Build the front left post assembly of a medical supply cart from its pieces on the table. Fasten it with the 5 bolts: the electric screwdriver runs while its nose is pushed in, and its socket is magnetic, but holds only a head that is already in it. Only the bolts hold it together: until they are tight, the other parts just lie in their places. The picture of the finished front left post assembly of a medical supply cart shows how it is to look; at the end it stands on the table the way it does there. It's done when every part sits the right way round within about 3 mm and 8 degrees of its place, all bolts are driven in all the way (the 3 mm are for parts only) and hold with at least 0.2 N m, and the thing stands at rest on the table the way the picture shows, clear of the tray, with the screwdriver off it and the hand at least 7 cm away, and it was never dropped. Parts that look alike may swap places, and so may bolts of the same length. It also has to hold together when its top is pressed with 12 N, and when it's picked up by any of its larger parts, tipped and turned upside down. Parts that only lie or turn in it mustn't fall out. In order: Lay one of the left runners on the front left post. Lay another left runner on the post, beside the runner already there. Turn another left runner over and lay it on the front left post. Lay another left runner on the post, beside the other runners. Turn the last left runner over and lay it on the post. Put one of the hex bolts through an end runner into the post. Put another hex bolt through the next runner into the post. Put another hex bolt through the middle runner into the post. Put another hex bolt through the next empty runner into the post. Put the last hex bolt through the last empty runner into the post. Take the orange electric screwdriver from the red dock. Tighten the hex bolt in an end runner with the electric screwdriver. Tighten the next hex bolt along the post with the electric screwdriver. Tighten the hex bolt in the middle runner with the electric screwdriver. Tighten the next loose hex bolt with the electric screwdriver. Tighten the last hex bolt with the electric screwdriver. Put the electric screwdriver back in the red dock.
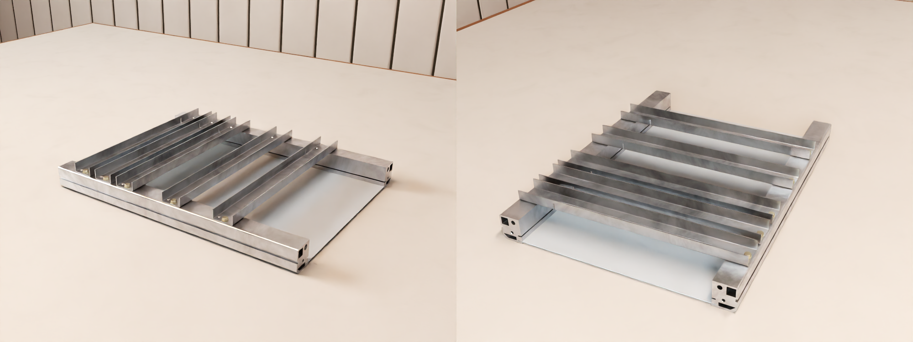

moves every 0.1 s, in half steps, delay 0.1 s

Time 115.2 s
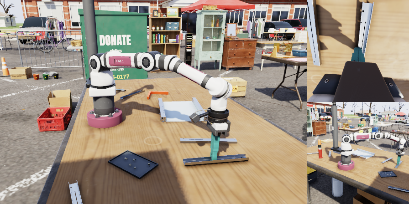C518 R553609425499600501515501401000

R497452528499484502500
R495460551499470502500
R493472569500456500500
R491478586502446501500
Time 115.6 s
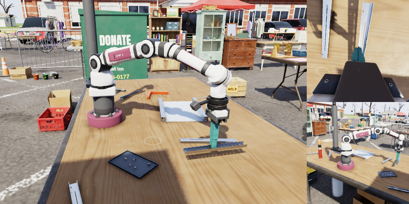C518 R552600435500600500535500406000

R489480593502440501500
R489484598501436503500
R489488600501436503500
R488490602502438501500
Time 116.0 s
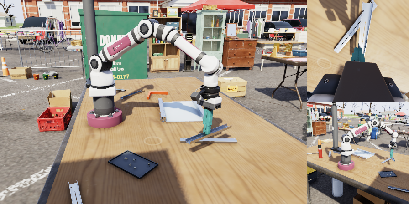C518 R551597452499600499568500427000

R489490604502436501500
R490490602502436501500
R492494603502436501500
R491496605501438503500
